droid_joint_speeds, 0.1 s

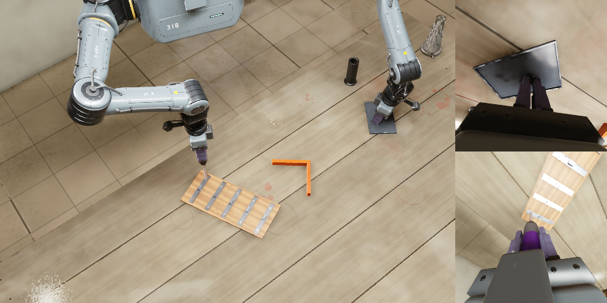R joints 89 21 -117 121 -66 -15 107, 318 -83 174, 0 1 -100, 99 -17 0, 34. L joints 50 74 -99 73 -50 11 -46, 273 573 18, -15 -15 -98, 69 -72 0, 10. Torso joints 671. Base. Camera 1318 -188 1563, -57 11 -81, 28 96 -7

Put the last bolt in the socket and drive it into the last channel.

[0.00, 0.00, 0.00, 0.00, 0.00, 0.00, 0.00, 1.00, 0.00, 0.00, 0.00, 0.00, 0.00, 0.00, 0.00, 1.00, 0.000, 0.000, 0.000, 0.00]
